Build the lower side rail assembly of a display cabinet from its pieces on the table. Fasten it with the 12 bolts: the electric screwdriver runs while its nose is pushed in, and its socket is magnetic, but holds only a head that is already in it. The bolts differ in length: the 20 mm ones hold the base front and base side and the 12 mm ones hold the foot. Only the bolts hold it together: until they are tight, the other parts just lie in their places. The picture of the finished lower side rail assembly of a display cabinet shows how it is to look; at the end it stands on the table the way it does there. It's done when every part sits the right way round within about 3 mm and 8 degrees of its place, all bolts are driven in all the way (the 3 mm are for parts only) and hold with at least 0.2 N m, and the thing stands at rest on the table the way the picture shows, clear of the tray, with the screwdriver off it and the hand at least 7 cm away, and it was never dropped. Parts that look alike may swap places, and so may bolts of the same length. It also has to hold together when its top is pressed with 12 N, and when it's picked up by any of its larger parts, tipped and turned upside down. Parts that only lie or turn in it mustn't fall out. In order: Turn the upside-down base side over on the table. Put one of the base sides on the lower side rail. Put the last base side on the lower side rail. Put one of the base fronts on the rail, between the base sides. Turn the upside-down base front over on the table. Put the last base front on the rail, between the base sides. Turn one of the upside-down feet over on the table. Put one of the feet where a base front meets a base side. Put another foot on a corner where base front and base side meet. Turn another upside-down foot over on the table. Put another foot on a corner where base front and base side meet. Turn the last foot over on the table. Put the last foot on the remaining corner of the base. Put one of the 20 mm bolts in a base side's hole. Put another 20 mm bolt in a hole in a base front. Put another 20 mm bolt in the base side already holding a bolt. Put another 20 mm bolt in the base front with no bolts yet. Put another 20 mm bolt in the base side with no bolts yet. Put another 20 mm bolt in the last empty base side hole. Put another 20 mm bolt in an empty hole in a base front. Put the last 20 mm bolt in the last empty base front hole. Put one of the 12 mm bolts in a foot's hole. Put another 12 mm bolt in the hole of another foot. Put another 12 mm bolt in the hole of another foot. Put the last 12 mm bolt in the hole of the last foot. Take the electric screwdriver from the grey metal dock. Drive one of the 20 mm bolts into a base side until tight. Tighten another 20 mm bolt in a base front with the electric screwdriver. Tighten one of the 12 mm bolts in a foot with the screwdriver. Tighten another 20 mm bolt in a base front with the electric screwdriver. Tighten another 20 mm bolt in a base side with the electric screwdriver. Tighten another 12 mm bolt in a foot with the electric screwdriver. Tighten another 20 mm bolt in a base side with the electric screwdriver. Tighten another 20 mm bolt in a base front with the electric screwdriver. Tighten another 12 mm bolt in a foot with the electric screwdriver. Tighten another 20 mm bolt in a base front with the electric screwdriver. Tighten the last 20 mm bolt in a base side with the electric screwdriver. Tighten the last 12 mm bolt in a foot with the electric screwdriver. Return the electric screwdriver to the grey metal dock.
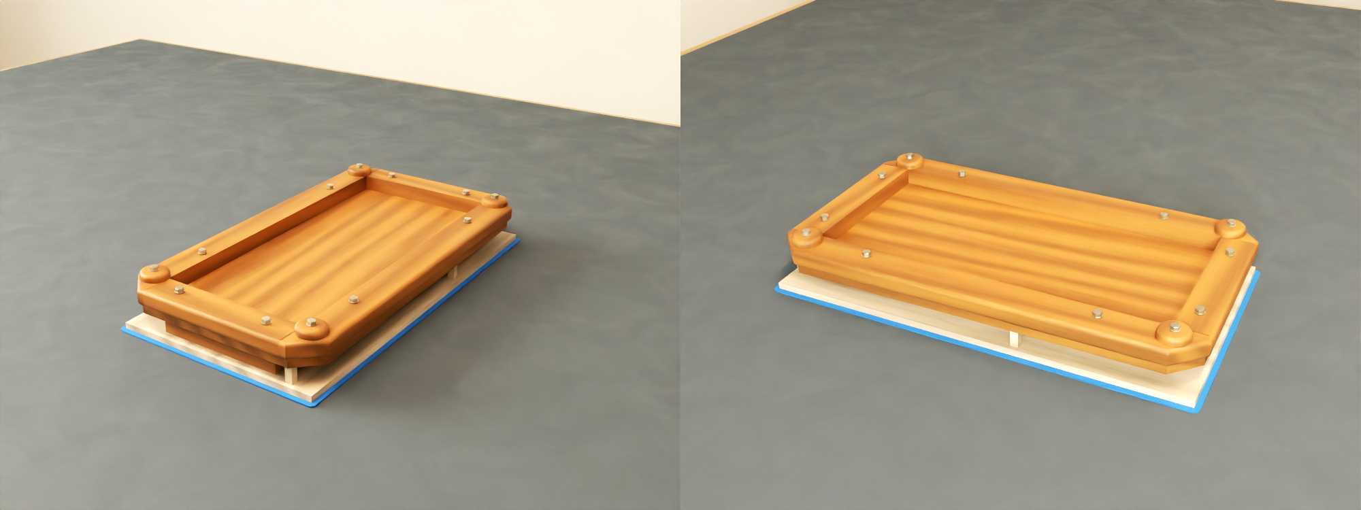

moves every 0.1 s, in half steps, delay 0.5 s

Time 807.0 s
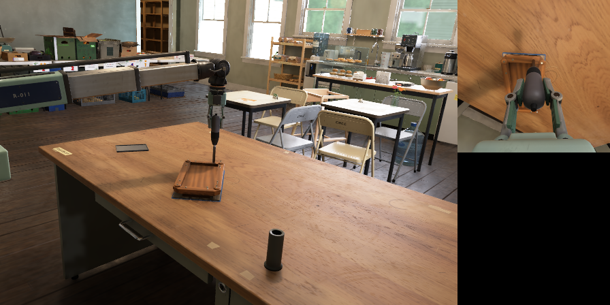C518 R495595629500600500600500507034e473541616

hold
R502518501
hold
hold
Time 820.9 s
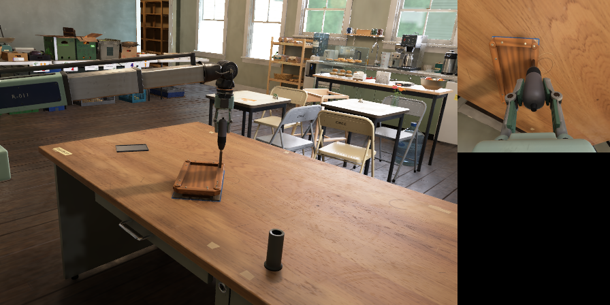C518 R503595615499600500600501507034e480541604

hold
hold
hold
hold
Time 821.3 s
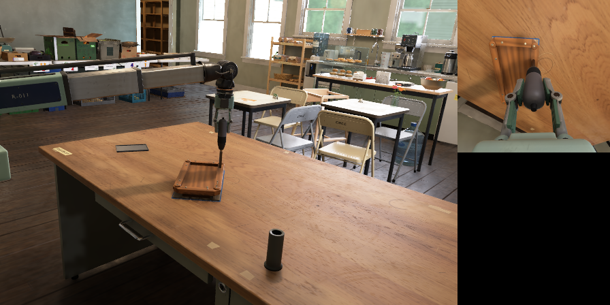C518 R503595615499600500600501507034e480541604

hold
hold
hold
hold
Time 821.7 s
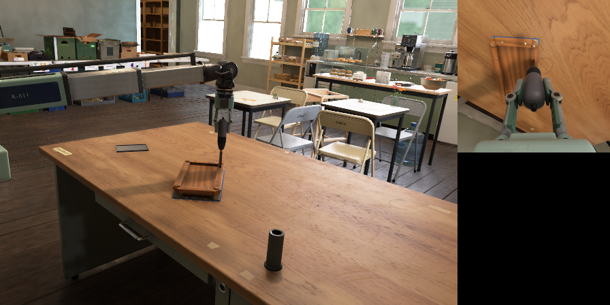C518 R503595615499600500600501507034e480541604

hold
hold
hold
hold
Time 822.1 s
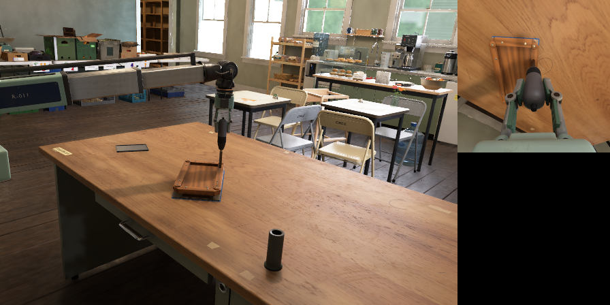C518 R503595615499600500600501507034e480541604

hold
hold
hold
hold
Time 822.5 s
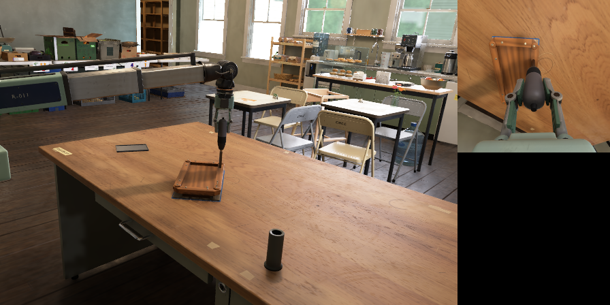C518 R503595615499600500600501507034e480541604

hold
hold
hold
hold
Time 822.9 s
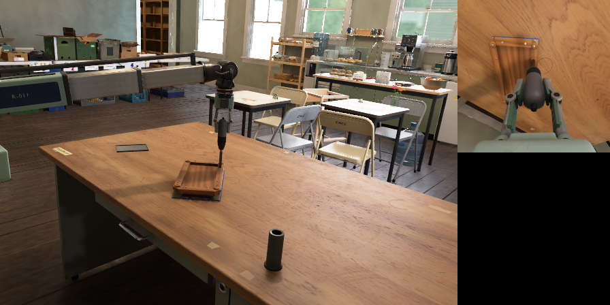C518 R503595615499600500600501507034e480541604

hold
hold
hold
hold
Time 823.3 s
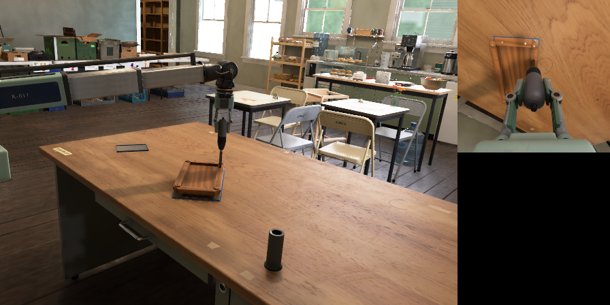C518 R503595615499600500600501507034e480541604

hold
hold
hold
hold
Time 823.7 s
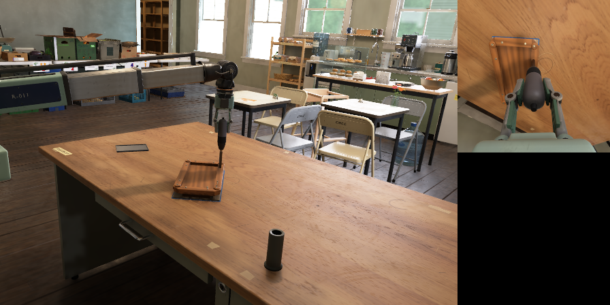C518 R503595615499600500600501507034e480541604

R503514500
R503508500
R503500500
R501490498
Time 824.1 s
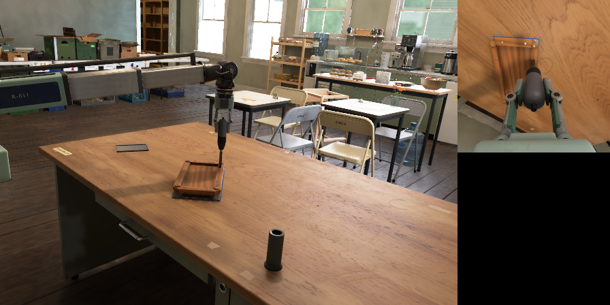C518 R503595615499600500600501507034e480541604

R501480498
R501476498
R500470500
R499466502
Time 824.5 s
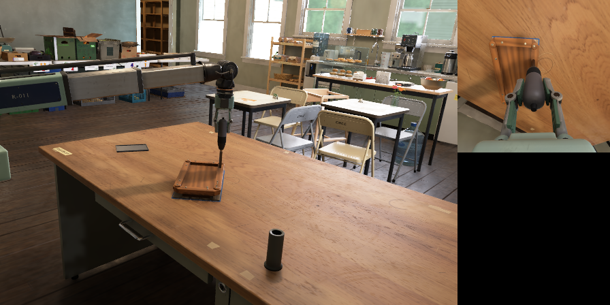C518 R503595615499600500600501507034e480541603

R498468506
R501466520
R500460542
R498458558
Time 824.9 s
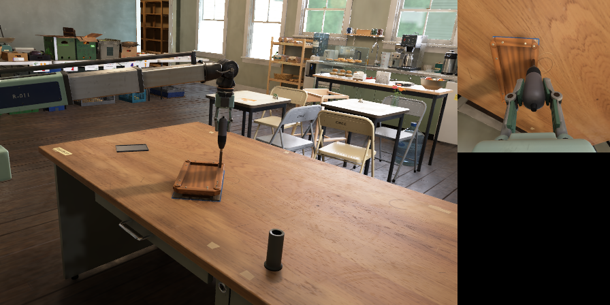C518 R503592615499600500600501507034e480538603

R498460562
R498470548
R499482529
hold
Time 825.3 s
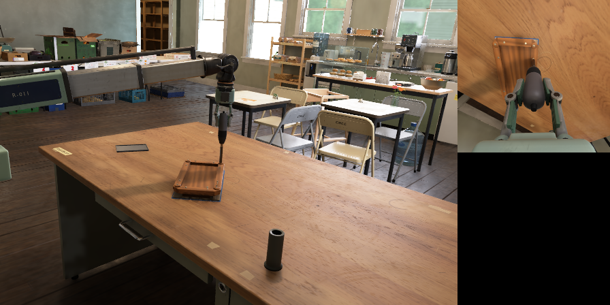C518 R503587617499600500600501507034e480534606

hold
hold
hold
hold
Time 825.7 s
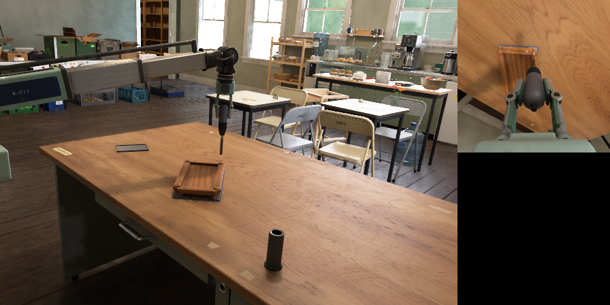C518 R503582626499600500600501507034e480529613

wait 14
R499498502498500499500
R497502505497500498500
R488508516490500493500
R479518529485500487500
R471528541478500482500
R465534549475500477500
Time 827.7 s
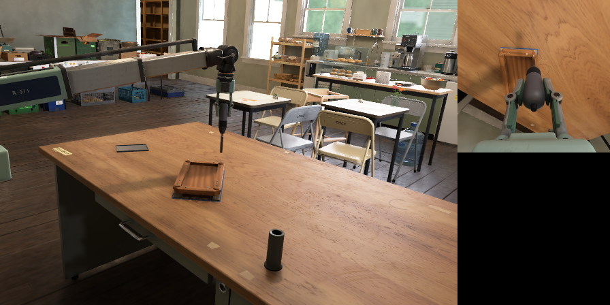C518 R503581626499600500600501507034e480529614

R467536547473500479500
R472534539477500481500
R482528526485500487500
R491522513
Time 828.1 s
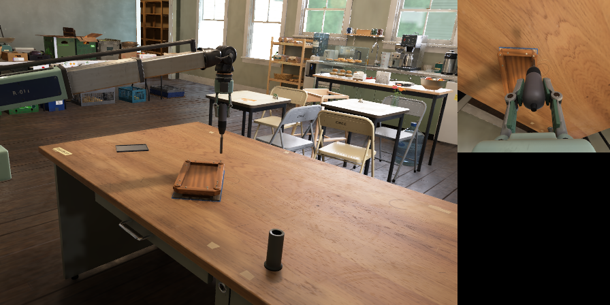C518 R501583629504600495600497507034e475531620

R497512505
R499504502498500499500
hold
hold
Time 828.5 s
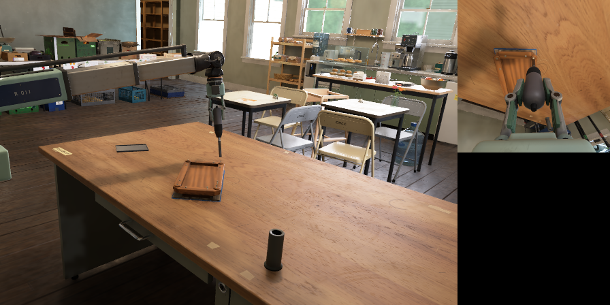C518 R496589636515597481599486508034e466538633

hold
hold
hold
hold
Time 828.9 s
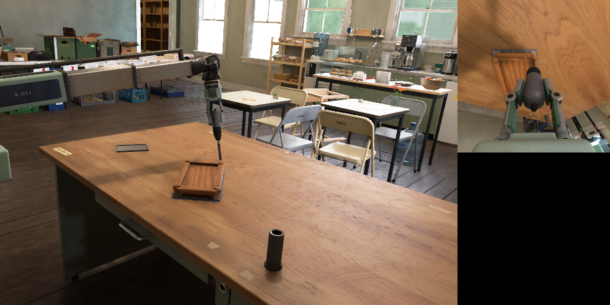C518 R495592637517596479598485508034e465540634

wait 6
R498500499
hold
R500502500
R501502498
R501504498
hold
R500502500
hold
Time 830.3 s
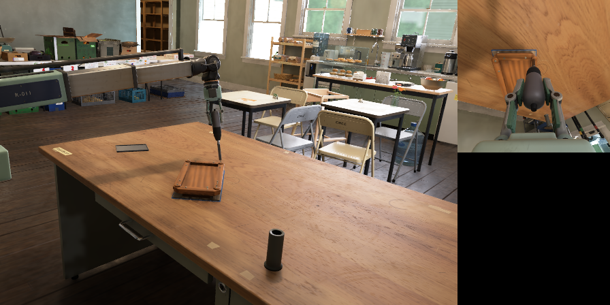C518 R495592637517596479598485508034e464540634

R500500500
hold
hold
hold
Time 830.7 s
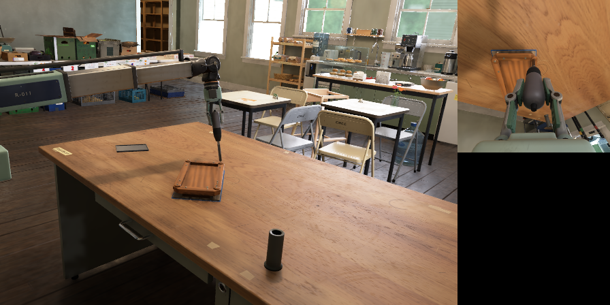C518 R495593637517596479598485508034e465541634

hold
hold
hold
hold
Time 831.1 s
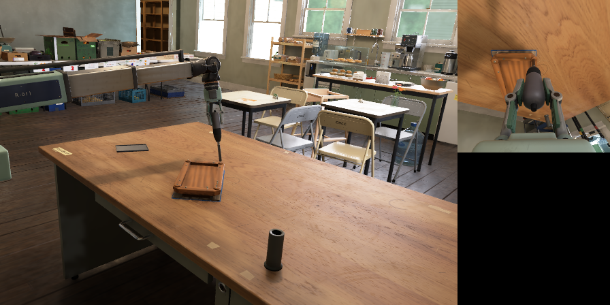C518 R495593637517596479598485508034e465541634

hold
hold
hold
hold
